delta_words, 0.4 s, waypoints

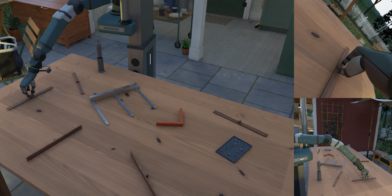R -684 857 1329, -5 100 3, -62 0 -79, 0, tips 15 38 124, 16 56 125, 7 44 67. Base. Camera 880, -1 55 83, 100 1 0

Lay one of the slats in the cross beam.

R up 52 away 1t501510497i501492497m500501496 B500500500
